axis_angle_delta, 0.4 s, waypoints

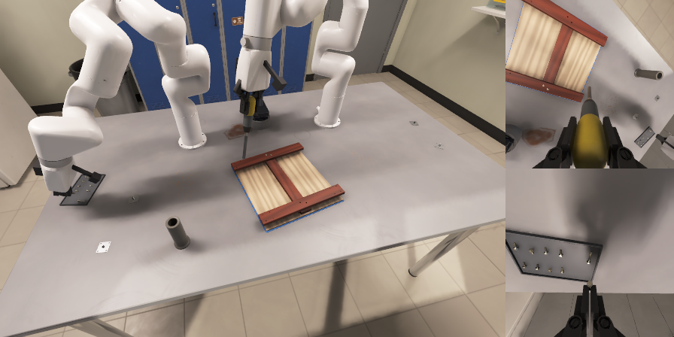R 321 -745 76, -7 -37 -92, 100 -7 -5, 2. L 331 -112 306, 18 -18 -97, 55 -80 25, 34. Camera 940 -231 658, -69 14 -71, 22 98 -2

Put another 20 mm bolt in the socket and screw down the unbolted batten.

right position: 9.2 13.2 1.8; rotation: 0.69 0.47 0.56 22.5; gripper: 0.0
left position: 4.6 -5.3 0.9; rotation: -0.12 -0.54 -0.83 22.1; gripper: 0.0
